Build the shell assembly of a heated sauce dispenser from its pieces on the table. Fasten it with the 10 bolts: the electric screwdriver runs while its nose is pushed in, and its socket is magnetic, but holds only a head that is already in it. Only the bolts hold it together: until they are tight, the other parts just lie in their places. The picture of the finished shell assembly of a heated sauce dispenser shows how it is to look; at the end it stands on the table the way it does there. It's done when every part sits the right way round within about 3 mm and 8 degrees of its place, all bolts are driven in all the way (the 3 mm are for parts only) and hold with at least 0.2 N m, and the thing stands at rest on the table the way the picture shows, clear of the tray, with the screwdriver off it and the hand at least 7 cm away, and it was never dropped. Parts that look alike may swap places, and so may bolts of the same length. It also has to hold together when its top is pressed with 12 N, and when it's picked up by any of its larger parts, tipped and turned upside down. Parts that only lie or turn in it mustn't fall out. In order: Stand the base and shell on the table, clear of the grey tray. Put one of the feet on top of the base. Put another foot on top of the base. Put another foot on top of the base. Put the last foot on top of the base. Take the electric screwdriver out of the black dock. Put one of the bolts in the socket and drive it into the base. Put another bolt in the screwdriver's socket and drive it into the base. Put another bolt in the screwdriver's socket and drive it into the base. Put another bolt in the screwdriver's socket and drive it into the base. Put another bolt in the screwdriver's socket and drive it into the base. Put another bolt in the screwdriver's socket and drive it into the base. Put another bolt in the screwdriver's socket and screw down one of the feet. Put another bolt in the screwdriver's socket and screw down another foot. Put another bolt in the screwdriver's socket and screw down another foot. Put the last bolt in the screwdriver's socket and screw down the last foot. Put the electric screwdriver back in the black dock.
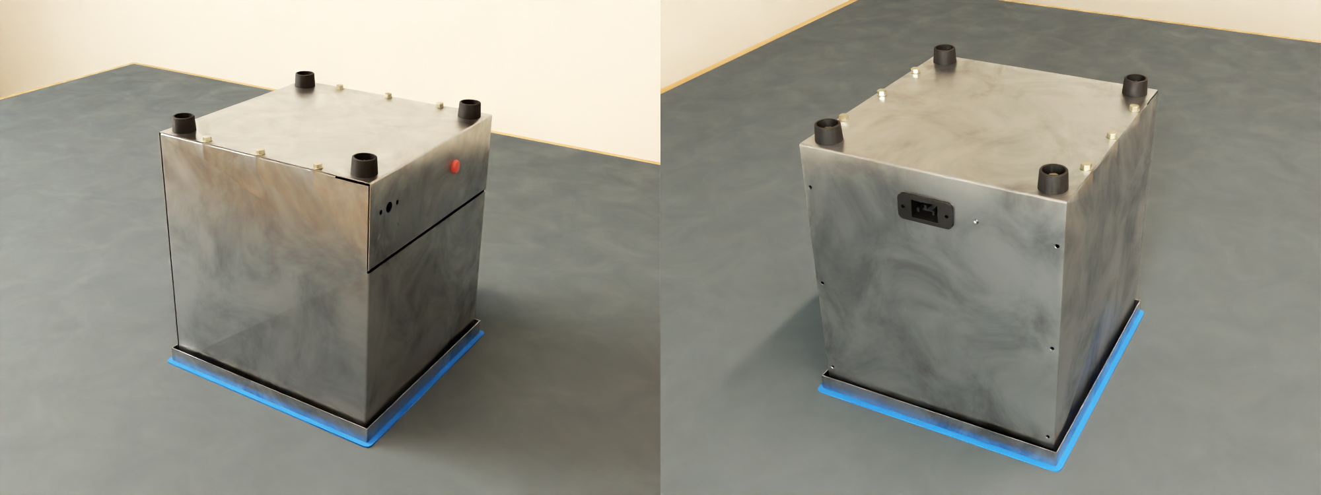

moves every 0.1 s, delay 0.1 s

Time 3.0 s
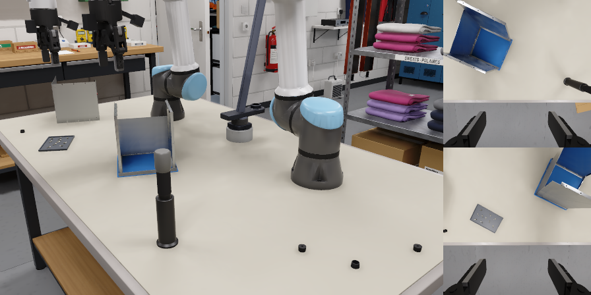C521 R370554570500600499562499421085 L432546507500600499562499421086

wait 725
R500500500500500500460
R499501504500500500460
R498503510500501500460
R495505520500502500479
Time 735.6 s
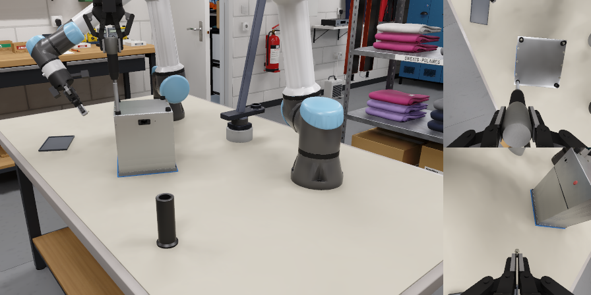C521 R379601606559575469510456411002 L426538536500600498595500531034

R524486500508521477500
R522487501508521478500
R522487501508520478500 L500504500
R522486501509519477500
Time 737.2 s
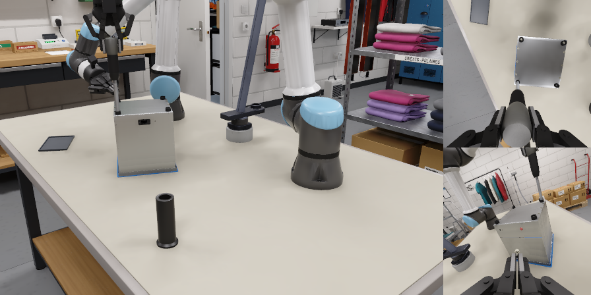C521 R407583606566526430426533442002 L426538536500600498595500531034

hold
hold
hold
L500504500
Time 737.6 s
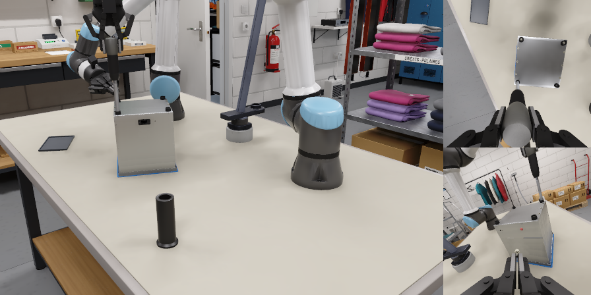C521 R408583606566526430426534442002 L426538536500600498595500531034

hold
hold
hold
L500504501
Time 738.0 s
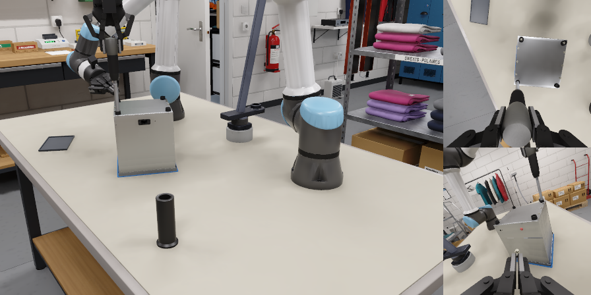C521 R408583606566526430426534442002 L426538536500600498595500531034

hold
L500504500
hold
L500504500500501500500
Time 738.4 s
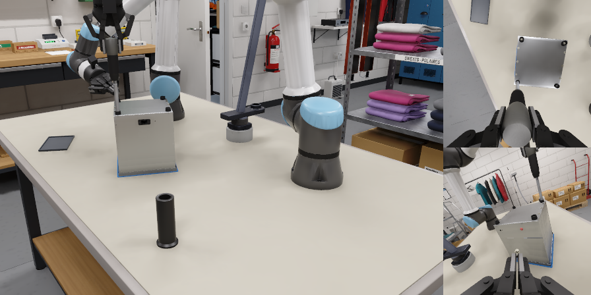C521 R408583606566526430426534442002 L426538536500600498595500531034

hold
hold
hold
hold
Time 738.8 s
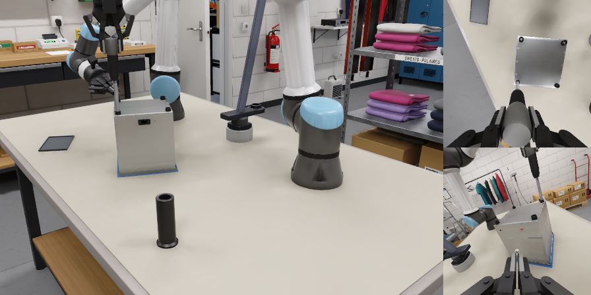C521 R408583606566526430426534442002 L426538536500600498595501531034

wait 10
L500502500
L500499500
L500495500
L500490500
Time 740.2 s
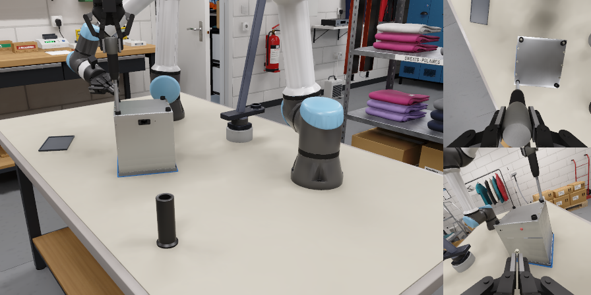C521 R408583606566526430426534442002 L426537536500600498595500531034

L500482499
L500478498
L500482499
L501487499
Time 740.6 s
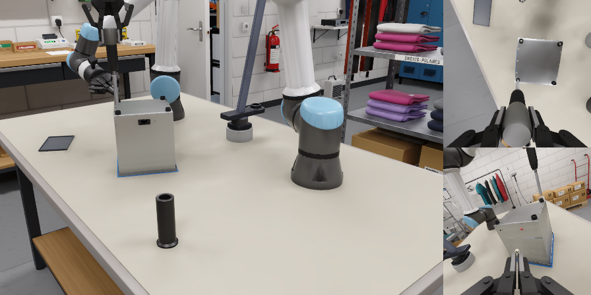C521 R408583606566526430426534442002 L426530535500600498595501531034

L500493500
L500497500
hold
hold
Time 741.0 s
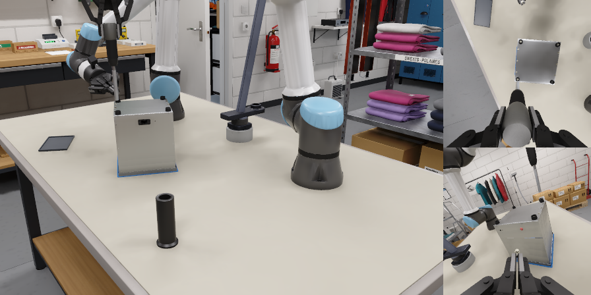C521 R408583606566526430426534442002 L426528535500600498595501531034

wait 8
L499499504
L497498510
L495498519500498500500
L492499529
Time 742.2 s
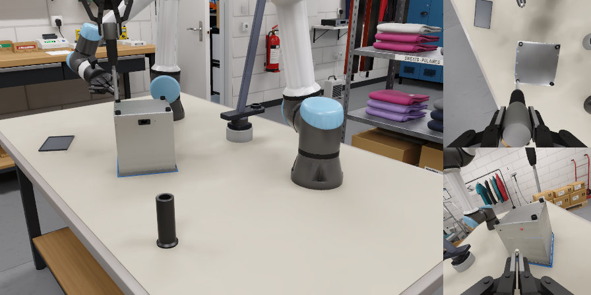C521 R408583606566526430426534442002 L425528538500600498595500531034

L490499538500497500500
L488500542500497500500
L488499545500497500500
L489499546501496500500
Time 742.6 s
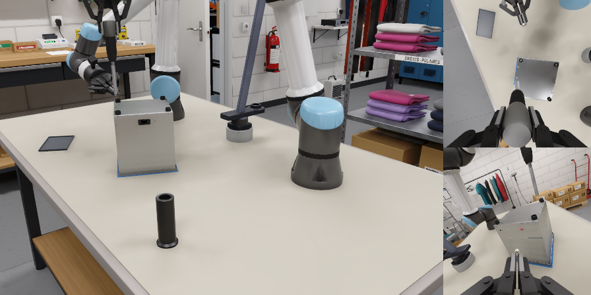C521 R408583606566526430426534442002 L421528555500600497593501535034

L489498546501496500500
L489498546501497500500
L489499546500497500500
L488499545500497500500
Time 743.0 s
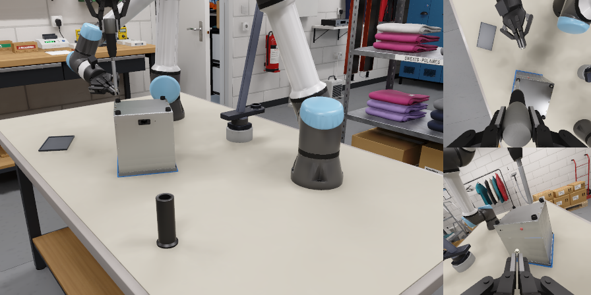C521 R408583606566526430426534442002 L416527575500600498591501541034

L488500545501497500500
L488500544501496500500
L490501538
L492504530500498500500
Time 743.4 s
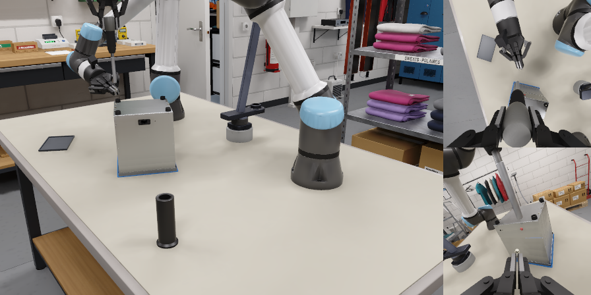C521 R408583606566526430426534442002 L411527595500600498589501545034

L495507517
L499509506
L500505499
hold
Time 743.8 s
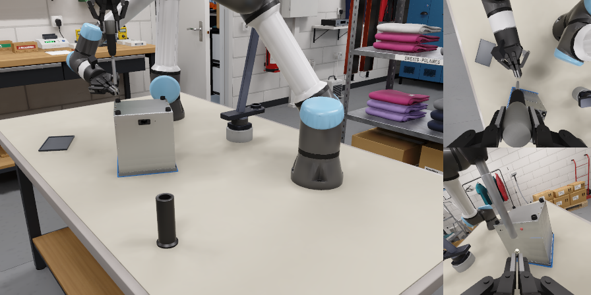C521 R408583606566526430426534442002 L409530601501600498589501547034

hold
L500499500
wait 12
L499500503
L499501507
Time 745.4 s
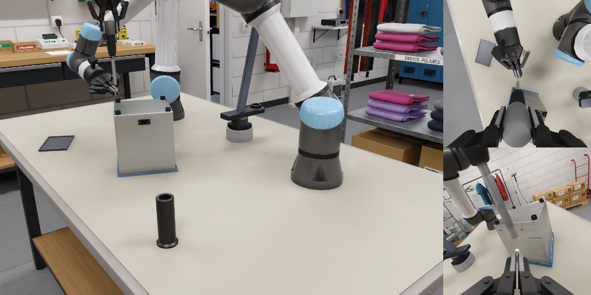C521 R408583606566526430426534442002 L409530601500600498589501547034

L499504508
L499505506
L499505503
L500503501
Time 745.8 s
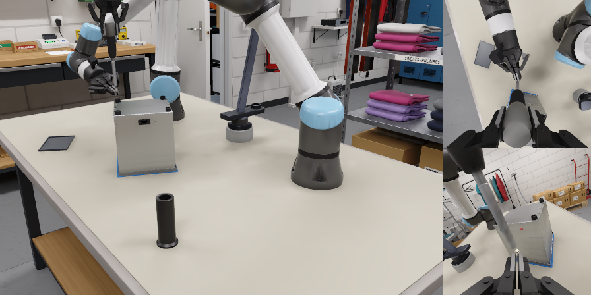C521 R408583606566526430426534442002 L408533604501600498589501547034

L500502500
L500502500
L500502500
L500501500
